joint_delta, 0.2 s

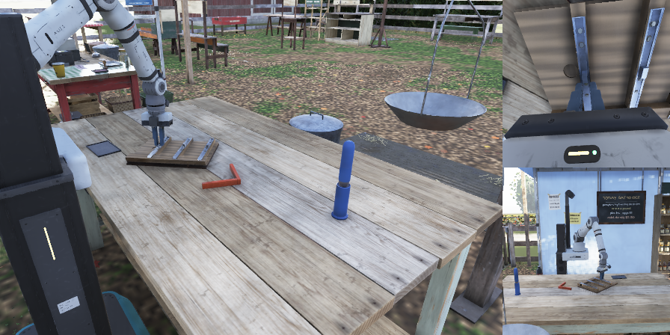R joints 64 55 99 -3 30 -17, 284 -480 52, -6 6 -100, -70 -72 0, 13. Torso joints 585. Base. Camera -992 23 578, 72 -54 -44, -61 -80 0

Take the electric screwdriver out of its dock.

R505485505500510495500 B500500500
